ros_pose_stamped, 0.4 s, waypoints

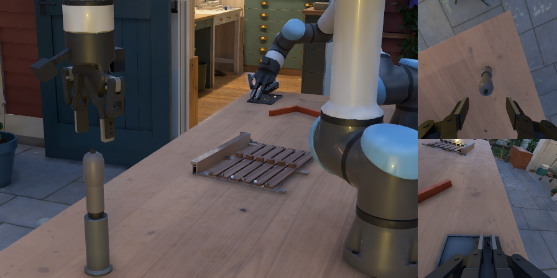R 627 -644 30, 15 77 -62, 98 -4 18, 10. L 511 643 256, 0 0 -100, 92 -39 0, 63. Camera 13 1418 513, 35 -89 -29, -93 -37 1
right_pose: {position: {x: 0.6273, y: -0.6445, z: 0.0301}, orientation: {x: -0.621, y: -0.653, z: -0.364, w: 0.235}}
right_gripper: {position: 0.0105}
left_pose: {position: {x: 0.5110, y: 0.6428, z: 0.2556}, orientation: {x: -0.834, y: -0.552, z: 0.001, w: 0.002}}
left_gripper: {position: 0.0626}

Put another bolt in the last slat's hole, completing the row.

right_pose: {position: {x: 0.6316, y: -0.6492, z: 0.0333}, orientation: {x: -0.614, y: -0.641, z: -0.323, w: 0.327}}
left_pose: {position: {x: 0.5112, y: 0.6426, z: 0.2556}, orientation: {x: -0.834, y: -0.552, z: 0.001, w: 0.002}}
